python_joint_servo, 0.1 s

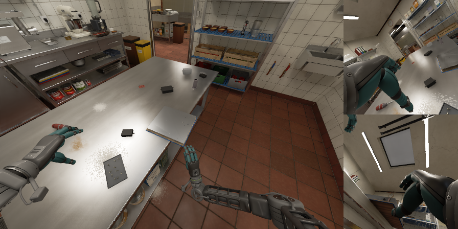R joints 11 39 -65 88 -108 -87 134, 491 -216 772, 100 -8 3, -3 0 100, 65, tips 15 7 125, 21 87 125, 4 87 125, -12 88 122. L joints 71 77 -69 125 46 -38 46, 569 240 1011, 47 -17 -87, -80 32 -50, 96, tips 15 12 123, 22 -106 124, 4 -106 125, -12 -107 122. Torso joints 251. Base. Head -21 47. Camera 235 -29 1415, 64 -25 -73, -36 -93 0
right.servo_j([0.200, 0.684, -1.130, 1.528, -1.894, -1.516, 2.345])
right.gripper.move(0.065)
right.move_thumb(0.015, 0.007, 0.125)
right.move_index(0.021, 0.087, 0.125)
right.move_middle(0.004, 0.087, 0.125)
right.move_ring(-0.012, 0.088, 0.122)
left.servo_j([1.233, 1.345, -1.199, 2.187, 0.798, -0.657, 0.801])
left.gripper.move(0.096)
left.move_thumb(0.015, 0.012, 0.123)
left.move_index(0.022, -0.106, 0.124)
left.move_middle(0.004, -0.106, 0.125)
left.move_ring(-0.012, -0.107, 0.122)
torso.move(0.251)
base.move(0.000, 0.000, 0.000)
head.move(-0.368, 0.814)

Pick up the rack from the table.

right.servo_j([0.232, 0.662, -1.122, 1.486, -1.884, -1.493, 2.364])
right.gripper.move(0.066)
right.move_thumb(0.015, 0.006, 0.125)
right.move_ring(-0.012, 0.087, 0.122)
left.servo_j([1.234, 1.344, -1.199, 2.185, 0.799, -0.656, 0.799])
left.move_index(0.022, -0.105, 0.124)
head.move(-0.370, 0.813)
